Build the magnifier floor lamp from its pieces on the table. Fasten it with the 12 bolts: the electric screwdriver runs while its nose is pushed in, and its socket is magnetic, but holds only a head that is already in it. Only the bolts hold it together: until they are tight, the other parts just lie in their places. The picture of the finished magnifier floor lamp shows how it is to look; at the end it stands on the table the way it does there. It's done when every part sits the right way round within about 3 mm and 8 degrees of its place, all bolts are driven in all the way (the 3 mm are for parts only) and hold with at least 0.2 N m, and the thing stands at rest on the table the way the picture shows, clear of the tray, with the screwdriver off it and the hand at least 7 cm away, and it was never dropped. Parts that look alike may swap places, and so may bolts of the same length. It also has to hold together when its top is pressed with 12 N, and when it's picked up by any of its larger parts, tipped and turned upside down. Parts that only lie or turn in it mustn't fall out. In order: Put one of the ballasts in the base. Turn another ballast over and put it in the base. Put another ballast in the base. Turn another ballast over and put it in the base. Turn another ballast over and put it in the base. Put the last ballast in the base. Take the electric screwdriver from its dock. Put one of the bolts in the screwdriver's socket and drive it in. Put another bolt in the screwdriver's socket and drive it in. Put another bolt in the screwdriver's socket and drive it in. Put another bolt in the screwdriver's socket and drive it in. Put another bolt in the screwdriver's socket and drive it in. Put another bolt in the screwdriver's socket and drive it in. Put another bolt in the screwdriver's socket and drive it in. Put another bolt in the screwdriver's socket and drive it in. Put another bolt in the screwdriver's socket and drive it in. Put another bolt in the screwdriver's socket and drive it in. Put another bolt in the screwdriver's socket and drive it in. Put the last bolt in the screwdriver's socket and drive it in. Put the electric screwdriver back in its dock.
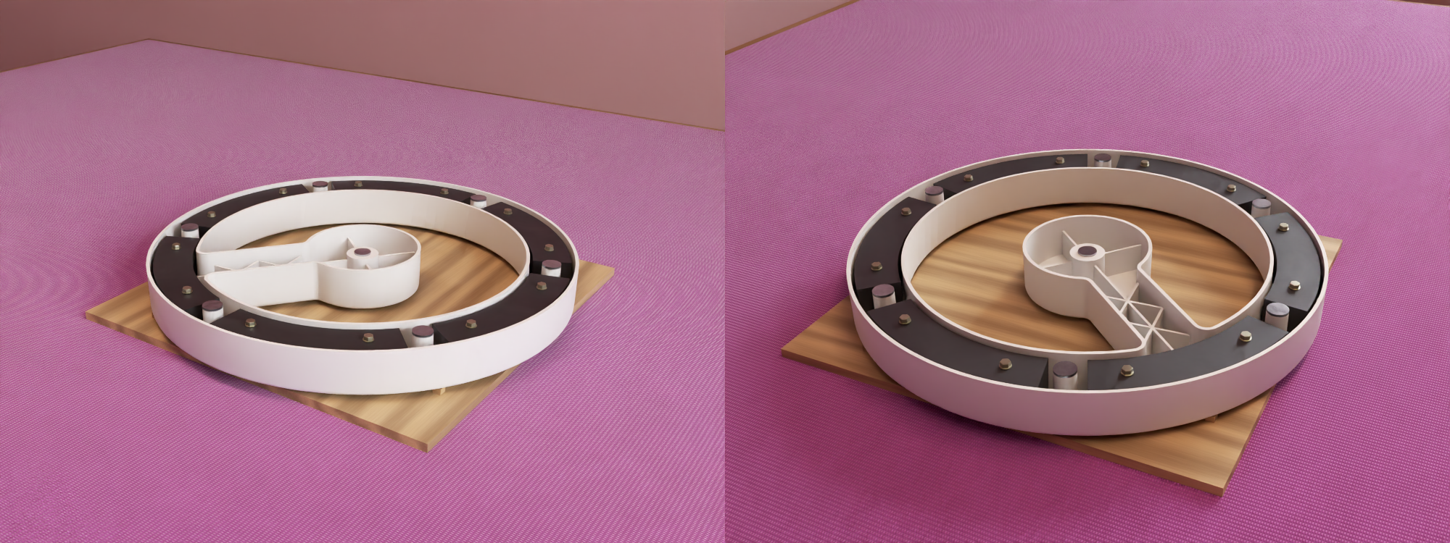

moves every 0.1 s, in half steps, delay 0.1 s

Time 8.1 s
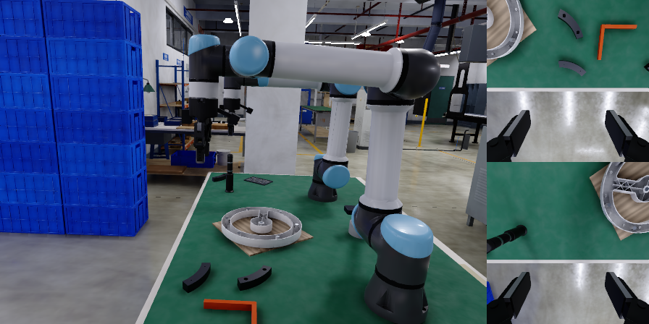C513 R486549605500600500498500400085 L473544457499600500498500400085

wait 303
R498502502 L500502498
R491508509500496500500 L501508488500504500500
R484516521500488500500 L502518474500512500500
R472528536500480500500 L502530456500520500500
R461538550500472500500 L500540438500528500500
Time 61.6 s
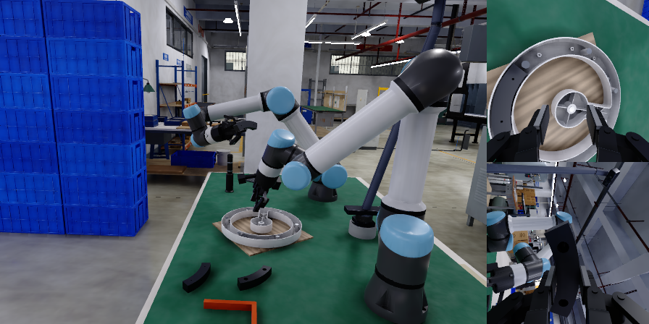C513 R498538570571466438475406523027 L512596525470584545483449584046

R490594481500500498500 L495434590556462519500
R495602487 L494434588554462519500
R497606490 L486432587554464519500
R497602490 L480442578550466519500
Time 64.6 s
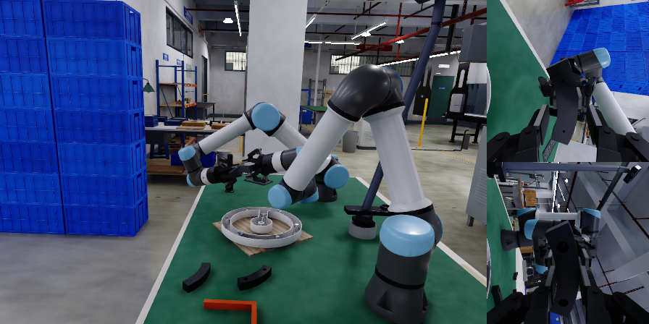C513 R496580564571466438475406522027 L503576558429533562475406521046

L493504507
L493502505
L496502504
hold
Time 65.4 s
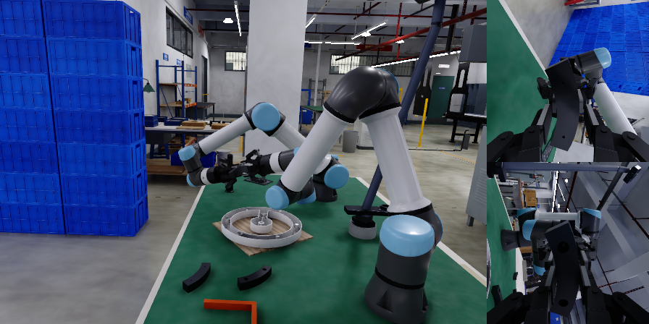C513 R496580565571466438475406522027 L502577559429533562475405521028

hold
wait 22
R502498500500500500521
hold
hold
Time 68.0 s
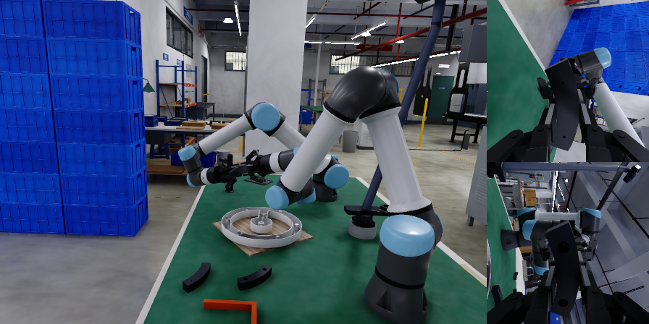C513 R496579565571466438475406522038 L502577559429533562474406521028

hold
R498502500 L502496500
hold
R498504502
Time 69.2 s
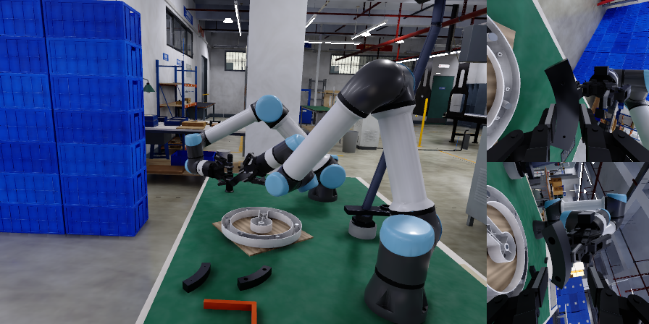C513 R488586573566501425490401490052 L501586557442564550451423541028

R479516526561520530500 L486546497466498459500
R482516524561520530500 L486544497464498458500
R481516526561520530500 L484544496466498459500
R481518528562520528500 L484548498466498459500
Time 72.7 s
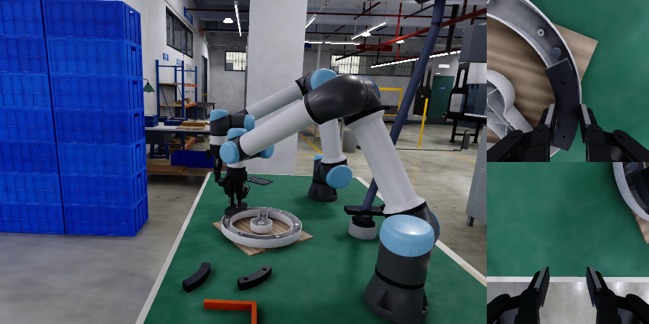C513 R473598595500600500498500400046 L494613557500600501422499563028

L500504502
L500504502
L500506500
L500508500
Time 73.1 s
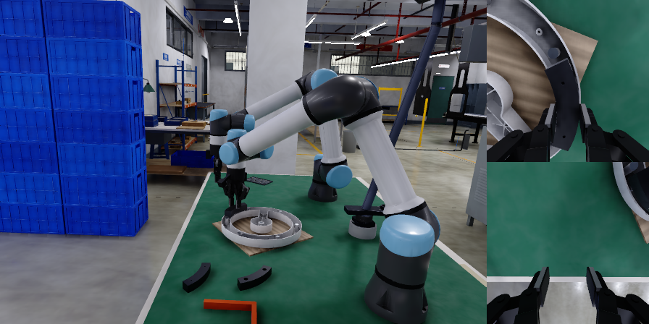C513 R473598595500600500498500400046 L493615557500600500422500563028

L500508500
L500508500
L500508500
L500508500
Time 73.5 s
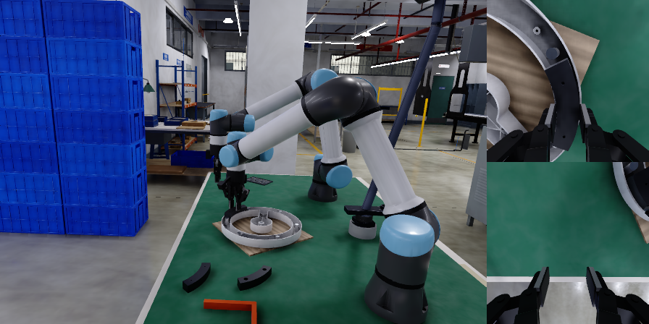C513 R473598595500600500498500400046 L493617557500600500422500563028

L500506500
L500504500
L500502500
L500500500
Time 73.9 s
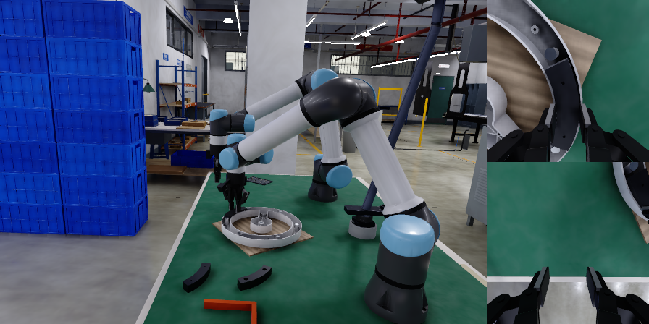C513 R473598595500600500498500400046 L493619557500600500422500563028

L500498500500500500515
L500498500500500500506
hold
hold
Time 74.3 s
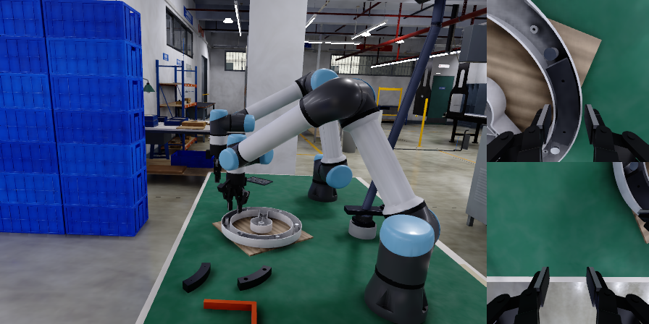C513 R473598595500600500498500400046 L493619557499600500422499563033

hold
L500500500
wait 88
L500494498500498500500
L500486498500496500500
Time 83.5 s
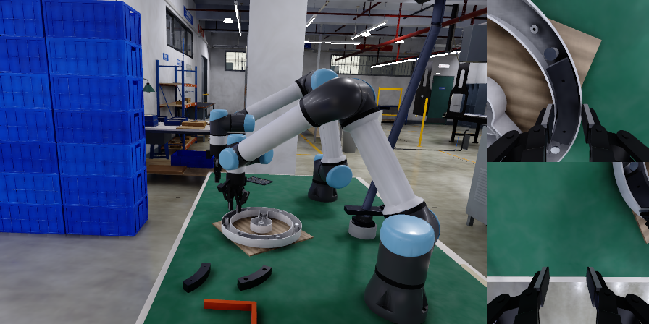C513 R473598595500600500498500400046 L493619557500600500422500563034

L495478485500492500500
L491476469500488500500
L487480443500482500500
L484488420500478500500
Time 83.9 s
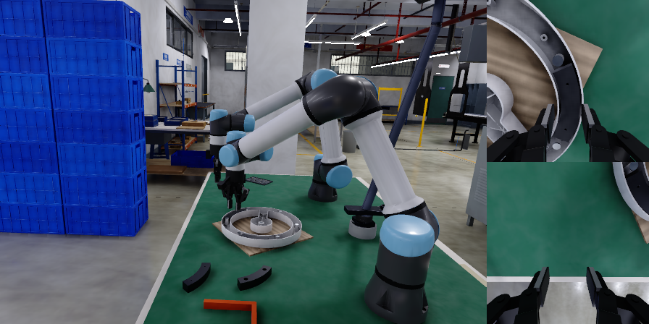C513 R473598595500600500498500400046 L492614552499600500418499557034

L479496404500478500500
R500500498 L478500397500480500514
L480502394500482500500
L482502396500488500500
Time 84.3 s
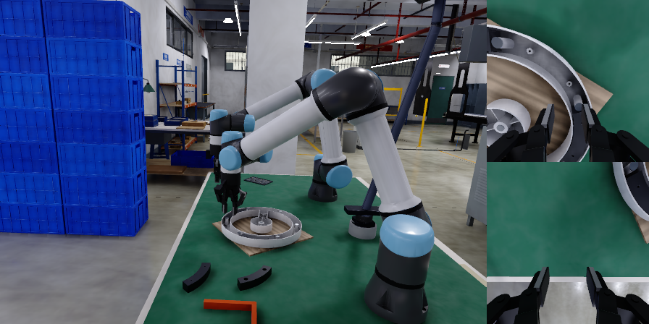C513 R473598594500600500498500400046 L488614531499600501410499543048

L480500394498494500500
L476498395
L476498395
L478500397
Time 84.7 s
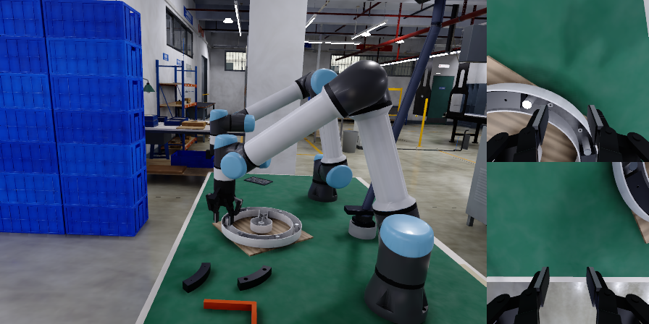C513 R473598594500600500498500400046 L483614508499600501408499539048

L480502398
L478502399
L478500397
L478498395
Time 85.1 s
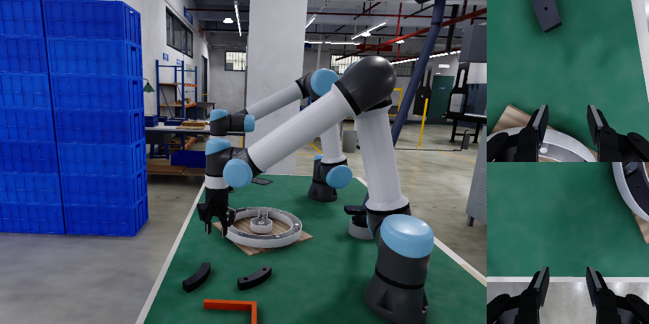C513 R473598594500600500498500400046 L478614486499600501408499539048

L480496392
L484498394
L485504404
L486514420
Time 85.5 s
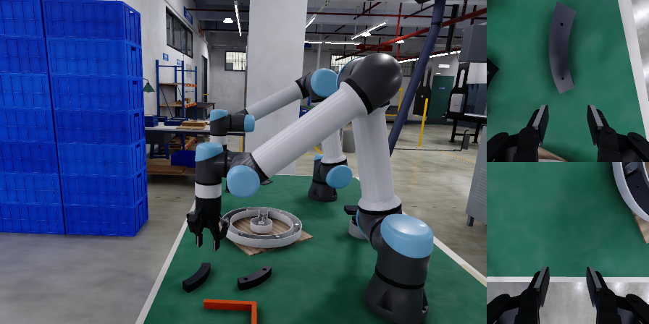C513 R473598594500600500498500400046 L474614463499600501408499539048

L489524445
L495526471
L497520488
L496514496
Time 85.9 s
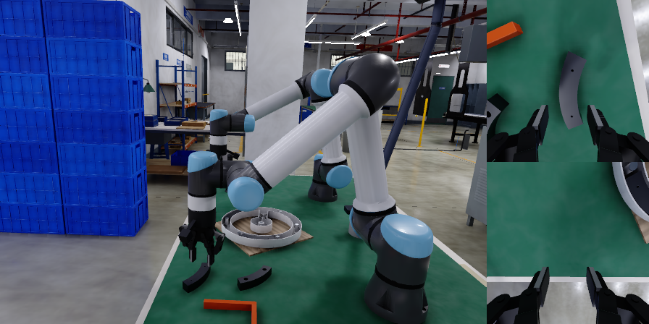C513 R473598594500600500498500400046 L472618452499600500408499539048

hold
hold
hold
L500500500
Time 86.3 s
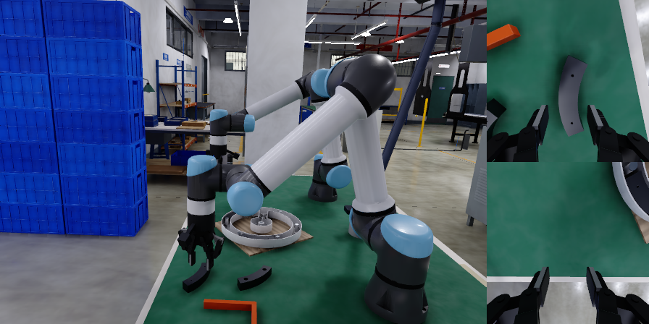C513 R473598594500600500498500400046 L472619452499600500408499539048

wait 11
L500504500
L500506498500500498500
L500510498
L498510500
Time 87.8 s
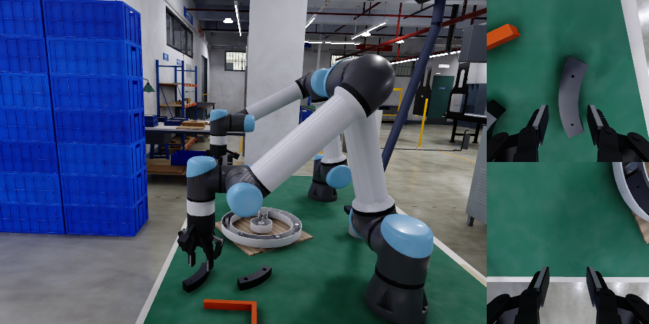C513 R473598594500600500498500400046 L472621452500600500408500539048

L500512500
L500512498
L498512498
L498510500
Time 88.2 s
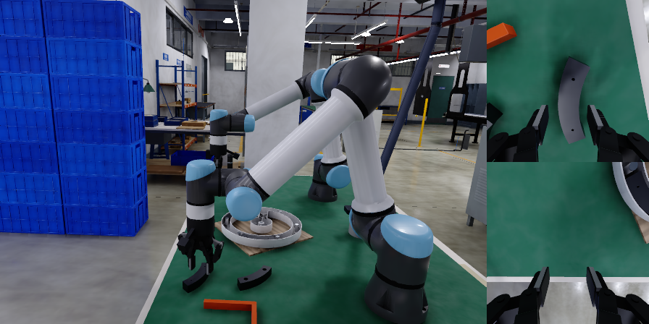C513 R473598594500600500498500400046 L472623452500600500408500539048

L498510500
L500510500
L500506498
hold
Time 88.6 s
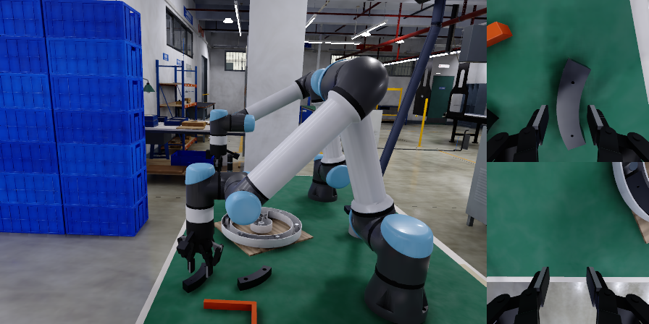C513 R473598594500600500498500400046 L471625452500600500408500539048

L500502500
L500502500500498500460
L500500500500498500460
L500498500500500500460
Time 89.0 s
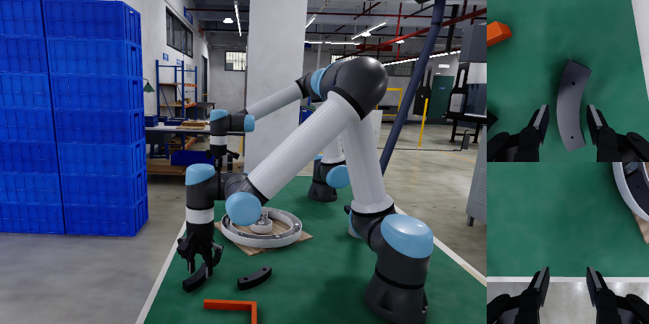C513 R473598594500600500498500400046 L471625451500600500408500539034

L500502500500500500472
hold
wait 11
L498494500
L498486500
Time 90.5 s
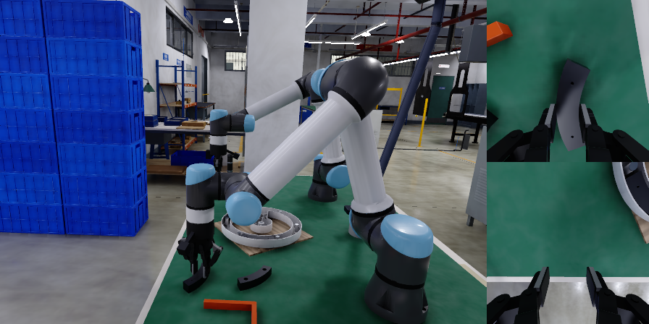C513 R473598594500600500498500400046 L471625451500600500408500539028

L498468502500502500500
L500446504500506500500
L509440513500510500500
L524446522500514500500
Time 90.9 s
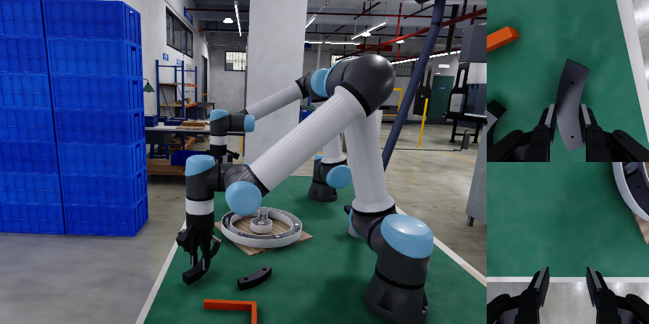C513 R473598594500600500498500400046 L472616453500600500409500542028

L545460536500520500500
L565472552500524502500
L576486562500522502500
L580492568502518500500
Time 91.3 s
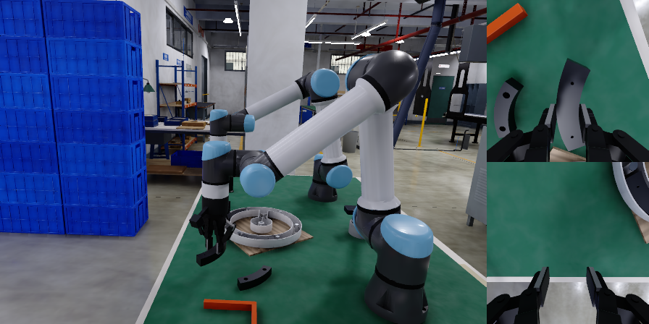C513 R473598594500600500498500400046 L485610463498600500417499556028

L582492570502514498500
L580492568500510498500
L582492568
L586496571
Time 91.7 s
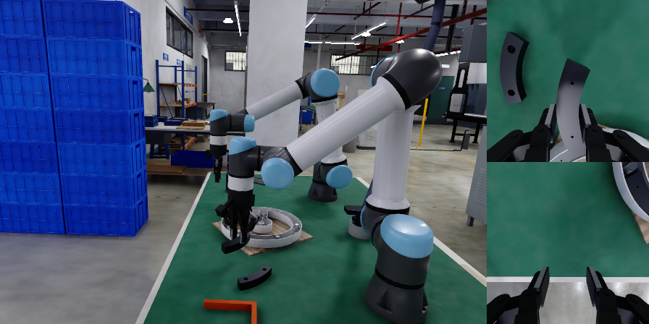C513 R473598594500600500498500400046 L503609478499600500422499563028

L586496571
L586496571
L582494566
L582492566
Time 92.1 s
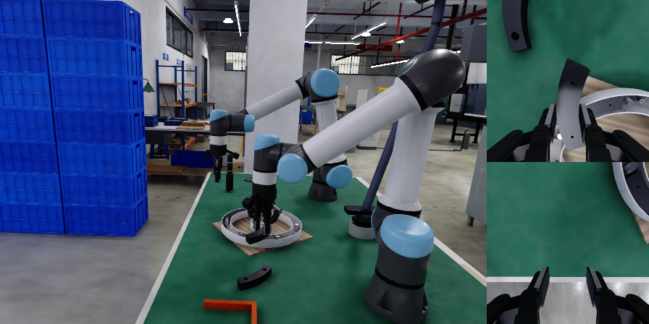C513 R473598594500600500498500400046 L521609493499600500422499562028

L578488566
L580488570
L574496565
L567504557
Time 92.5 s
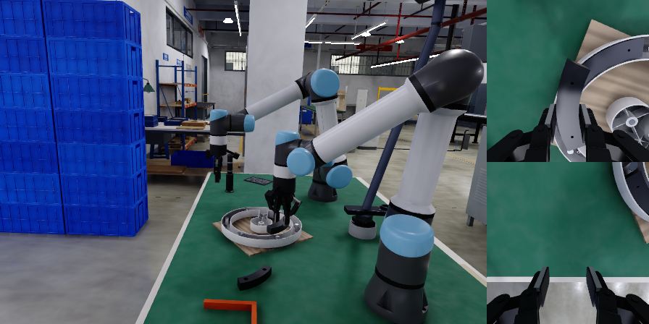C513 R473598594500600500498500400046 L538608507499600500422499562028

L550512541
L530518525
L513518513
L501512506502500500500
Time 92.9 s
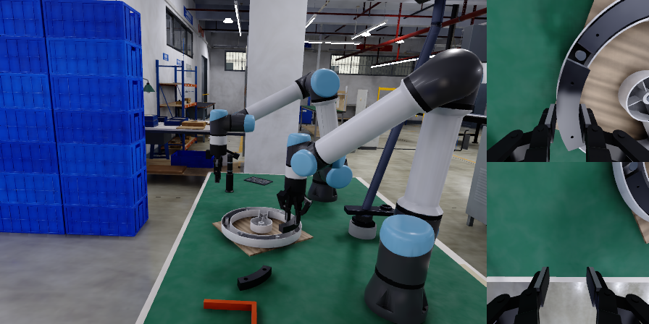C513 R473598594500600500498500400046 L546612514500600500422500562028

L500504502
hold
hold
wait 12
L500500500
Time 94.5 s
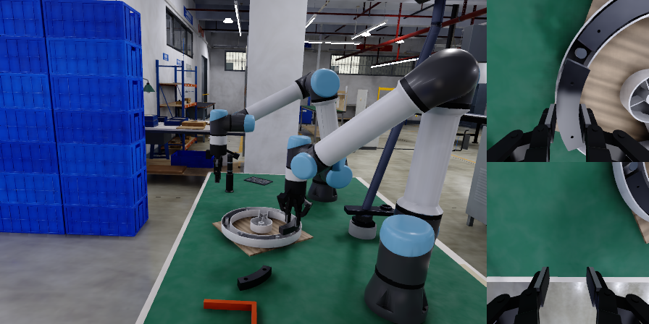C513 R473598594500600500498500400046 L546613514499600501422499563028

L500500500500502500500
L500502500498502500500
L500504500498502500500
L500506500
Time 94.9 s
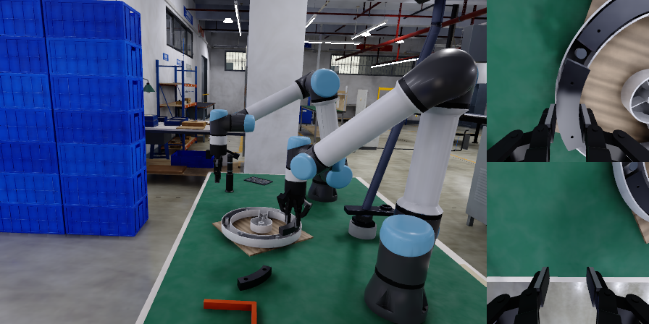C513 R473598594500600500498500400046 L546614514499600500423500563028

L500508500
L500508500
L500508500
L500508500
